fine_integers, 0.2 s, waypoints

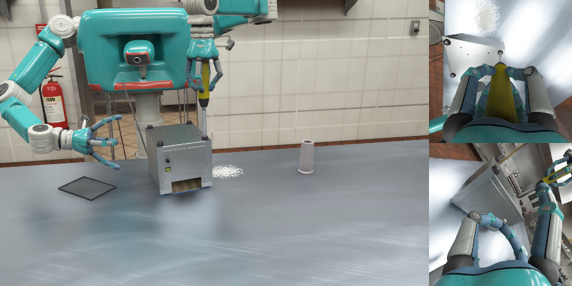R 449 -69 894, 1 99 -12, 98 2 21, 0, tips 0 -5 111, 75 0 122, 0 6 111, -75 0 122. L 526 185 1061, 0 0 -100, 38 93 0, 25, tips 0 19 122, 19 0 123, 0 -20 122, -19 0 123. Base. Camera 1456 86 1229, -93 13 -33, 14 99 -2
44947,-6945,89398,-11866,-14565,-13003,0,0,-497,11077,7512,0,12168,0,577,11083,-7550,0,12200,52600,18540,106110,-6072,-30816,3,2515,0,1861,12243,1878,0,12302,0,-1994,12227,-1928,0,12281,0,0,0

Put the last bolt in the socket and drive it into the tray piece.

44980,-6943,89426,-11873,-14565,-12996,0,0,279,10469,7500,0,12172,0,-610,10118,-7548,0,12139,52551,18046,107361,-6077,-30787,26,1033,-100,-889,10443,-1723,300,9598,-600,1609,9520,1983,200,9222,6,-3,0
